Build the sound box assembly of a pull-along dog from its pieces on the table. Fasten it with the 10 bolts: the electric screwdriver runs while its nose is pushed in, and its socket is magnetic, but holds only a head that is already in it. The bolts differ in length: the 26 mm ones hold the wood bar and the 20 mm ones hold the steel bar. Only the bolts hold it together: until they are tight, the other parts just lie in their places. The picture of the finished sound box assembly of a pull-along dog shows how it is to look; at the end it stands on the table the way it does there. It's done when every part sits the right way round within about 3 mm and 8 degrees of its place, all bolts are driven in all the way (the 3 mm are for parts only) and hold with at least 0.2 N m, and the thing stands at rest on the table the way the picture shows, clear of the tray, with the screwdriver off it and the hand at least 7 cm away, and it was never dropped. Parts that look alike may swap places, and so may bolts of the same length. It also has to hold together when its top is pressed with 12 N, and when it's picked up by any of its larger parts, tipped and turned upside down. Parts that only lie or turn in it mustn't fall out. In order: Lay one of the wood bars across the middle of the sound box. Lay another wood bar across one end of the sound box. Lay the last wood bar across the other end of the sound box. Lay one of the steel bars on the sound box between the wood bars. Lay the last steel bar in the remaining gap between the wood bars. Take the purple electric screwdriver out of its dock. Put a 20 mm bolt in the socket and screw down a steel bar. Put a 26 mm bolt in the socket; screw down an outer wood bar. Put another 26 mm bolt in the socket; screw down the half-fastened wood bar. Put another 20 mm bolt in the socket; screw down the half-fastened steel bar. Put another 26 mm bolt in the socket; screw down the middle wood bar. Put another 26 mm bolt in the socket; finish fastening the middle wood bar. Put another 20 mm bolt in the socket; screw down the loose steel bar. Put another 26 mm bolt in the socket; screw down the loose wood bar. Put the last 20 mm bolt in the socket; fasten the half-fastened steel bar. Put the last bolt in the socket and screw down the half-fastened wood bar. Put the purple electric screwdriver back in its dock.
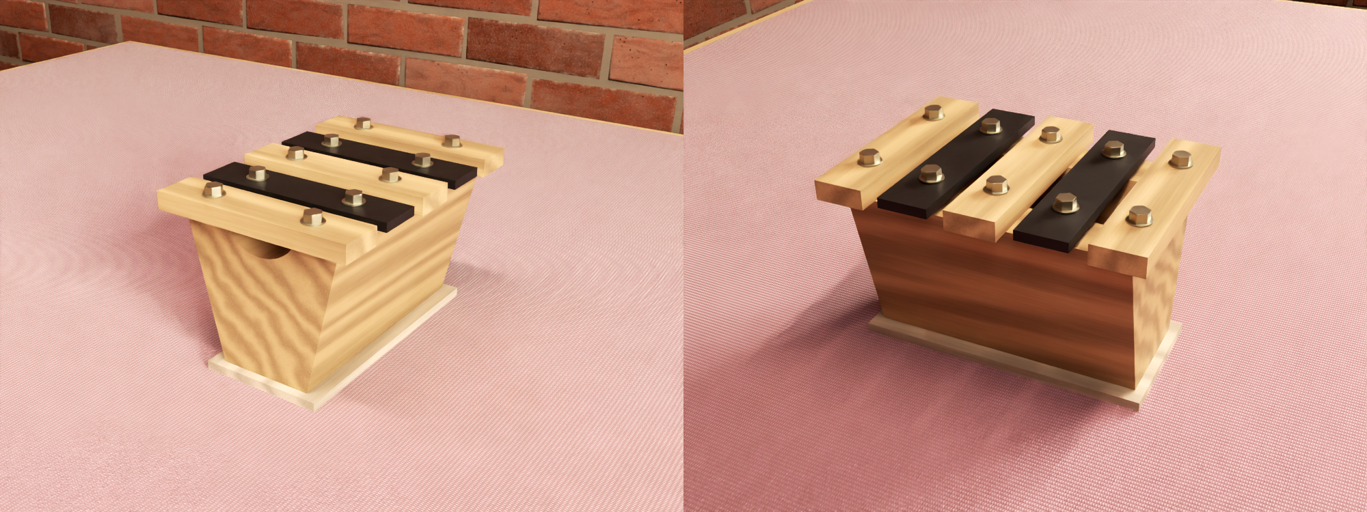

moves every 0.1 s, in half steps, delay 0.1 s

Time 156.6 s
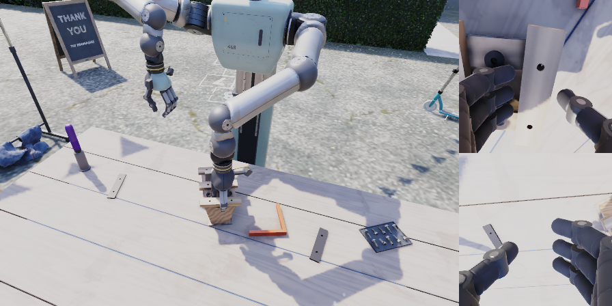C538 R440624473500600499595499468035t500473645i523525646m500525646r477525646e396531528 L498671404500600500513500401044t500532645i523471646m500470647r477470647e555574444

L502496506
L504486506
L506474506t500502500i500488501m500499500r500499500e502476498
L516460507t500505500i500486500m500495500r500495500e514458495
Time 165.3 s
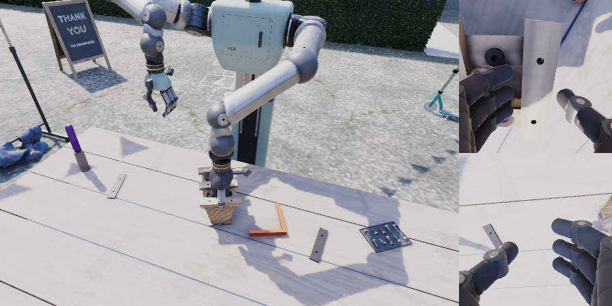C538 R440624473500600499595499468035t500473645i523525646m500525646r477525646e396532529 L497670404499600500506500400044t500531645i523469647m500470647r477469647e554568444

L502504502
L502504502
hold
Li500500501
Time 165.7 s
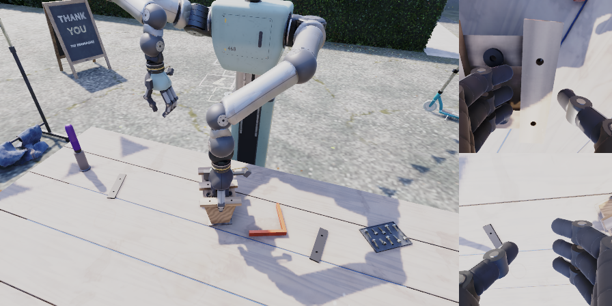C538 R440624473500600499595499468035t500473645i523525646m500525646r477525646e396532529 L497671404500600500506500400045t500532645i523469646m500469647r477469647e553569444

hold
L502502502498500500500
hold
Li500500501
hold
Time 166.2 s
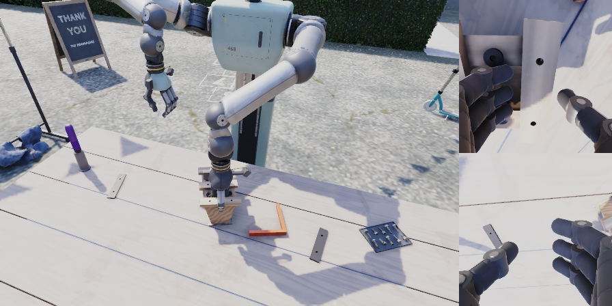C538 R440624473500600499595499468035t500473645i523525646m500525646r477525646e396532529 L497671404500600500506500400045t500532645i523469646m500469647r477469647e553569444

Lt500496500i500503501m500503500r500504500
Lt500492500i500506500m500507500r500507500
Lt500489500i500510500m500510500r500510500
Lt500492500i500512500m500511500r500511500
L504504500t500494500i500511500m500505500r500505500
Lt500499500i500505500m500500499r500500499
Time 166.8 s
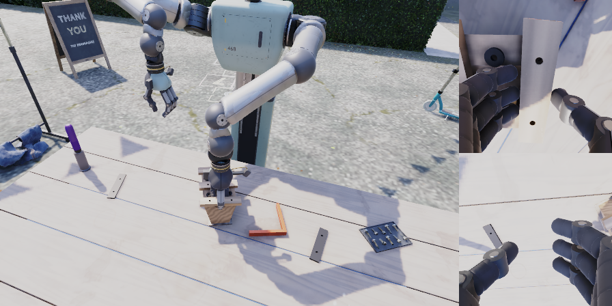C538 R440624473500600499595499468035t500473645i523525646m500525646r477525646e396532529 L497671405500600500506500400028t500524645i523475647m500478647r477478647e553569444

Lt500493498i500502499m500504499r500504499
Lt500481493i500508497m500510497r500510497
Lt500471486i500514495m500516495r500516495
Lt500470485i500516494m500517494r500518494
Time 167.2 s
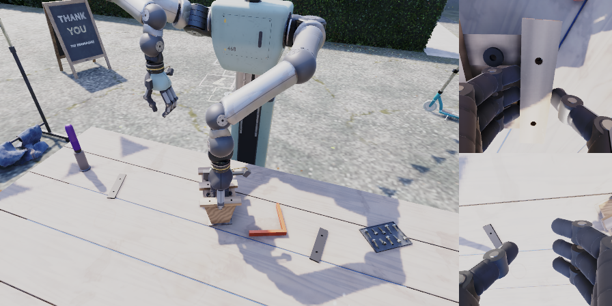C538 R439624473500600499595499467035t500473645i523525646m500525646r477525646e396532529 L497671404500600500506500400026t500522645i523478646m500479647r477478646e553569444

Lt500472486i500516495
Lt500473487
Lm500518494
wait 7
Lt500471486i500517494m500519494r500519494
L504500500t500470485i500518494m500520493r500520493
L504498500500498500500
L504496498500496500500
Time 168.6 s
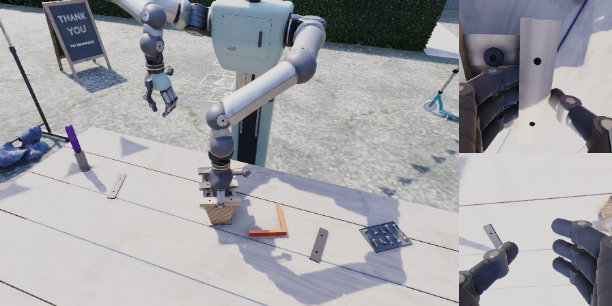C538 R439624473500600499595499468035t500473645i523525646m500525646r477525646e396532529 L497671405500600500506500400024t500520644i523478646m500479647r477479646e553569444

L502494498498494502500
L502496500498494502500
L502496502500494502500
L502498502500496502500
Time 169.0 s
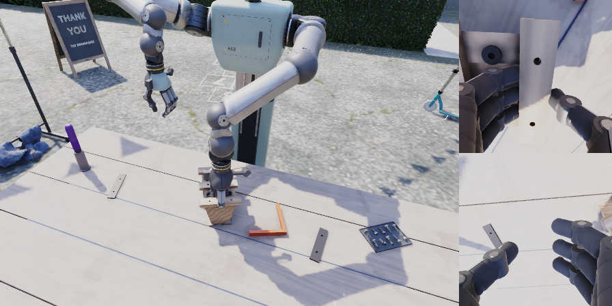C538 R440624473500600499595499468035t500473645i523525646m500525646r477525646e396532529 L497670404499600499510500401024t500521644i523478646m500479647r477479646e554569444

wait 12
Li500518493
hold
hold
hold
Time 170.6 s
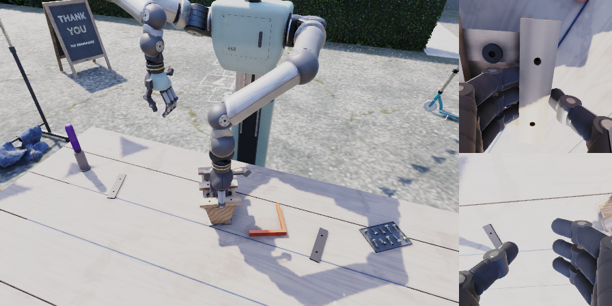C538 R440624473500600499595499468035t500473645i523525646m500525646r477525646e396532529 L497670404498600499512500401024t500521644i523479646m500479646r477479646e555569444

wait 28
Lm500520492
hold
hold
hold
hold
hold
hold
hold
hold
hold
hold
hold
hold
hold
L502500502500498500500
L502502504
L504504504i500518493
L504504502
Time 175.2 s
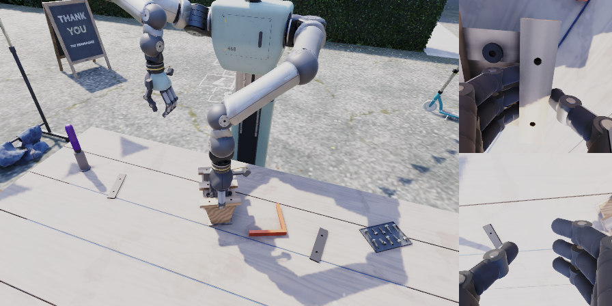C538 R440624473500600499595499468035t500473645i523525646m500525646r477525646e396532529 L497671404498600500513500401024t500521644i523479646m500479646r477479646e554569444

L506504502
hold
L504502504
hold
L502502502
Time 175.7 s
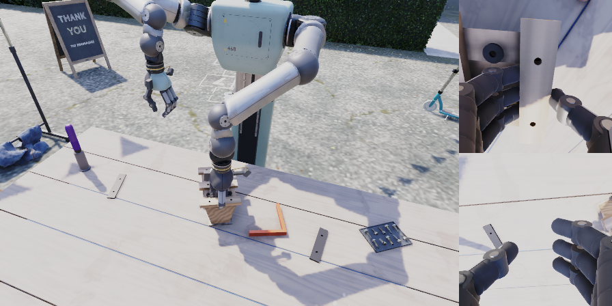C538 R439624473500600499595499467035t500473645i523525646m500525646r477525646e396532529 L497671404498600500513500401024t500521644i523479646m500479646r477480646e555569443

L502502500
hold
L504502500
hold
L504502502
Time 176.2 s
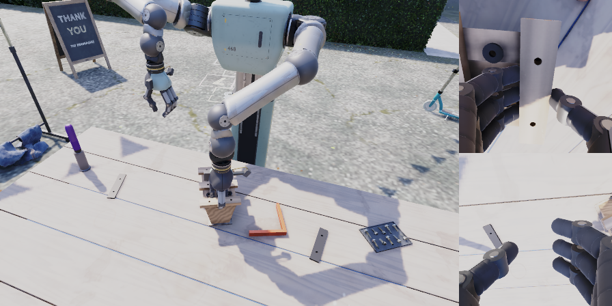C538 R440624473500600499595499468035t500473645i523525646m500525646r477525646e396532529 L497671404498600500512500401024t500521644i523479646m500479646r477479646e554569444

hold
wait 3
Le496528504
hold
Lt500470486
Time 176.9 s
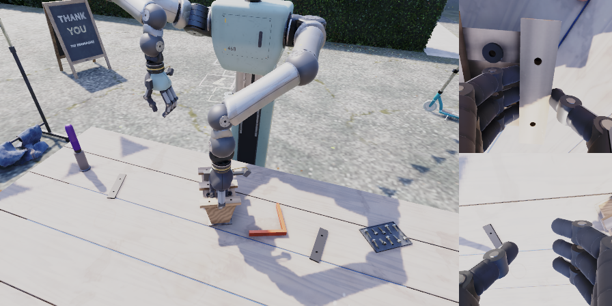C538 R439623473500600499595499468035t500473645i523525646m500525646r477525646e396532529 L497671404498600499512500401024t500521644i523479646m500479646r477479646e555571444

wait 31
Lr500518494
hold
hold
hold
hold
hold
hold
hold
hold
hold
hold
hold
hold
hold
hold
hold
hold
hold
hold
L506498504
L508498504
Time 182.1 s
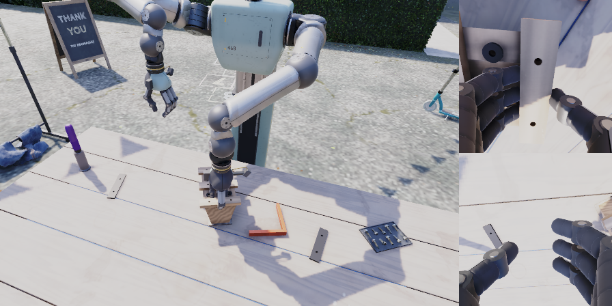C538 R440624473500600499595499468035t500473645i523525646m500525646r477525646e396531528 L497671404498600500513500401024t500521645i523479646m500479646r477479646e555572444

hold
L504500502
hold
L504502504
hold
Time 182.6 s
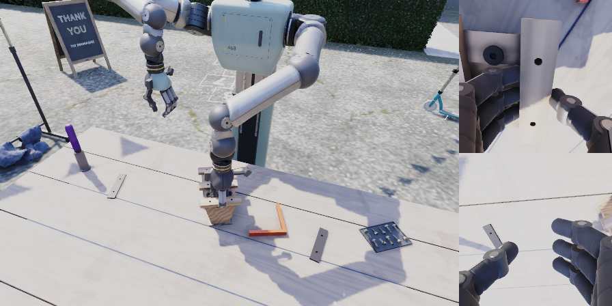C538 R440624473500600499595499468035t500473645i523525646m500525646r477525646e396531528 L497671404498600500513500401024t500521645i523479646m500479646r477479646e556572443

L502502504t500470485
hold
L500502502
L502500500
L504502500
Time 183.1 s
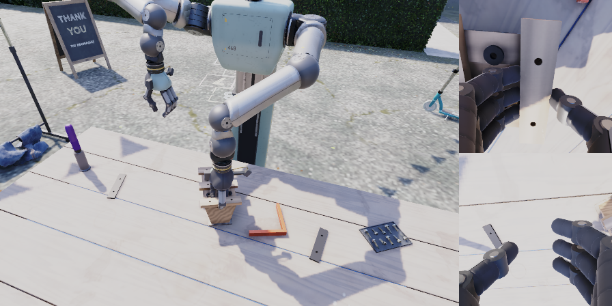C538 R440624473500600499595499468035t500473645i523525646m500525646r477525646e396531528 L497671404498600500513500401024t500521645i523479646m500479646r477480646e556572443

L504502502
hold
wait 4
Le494526504
hold
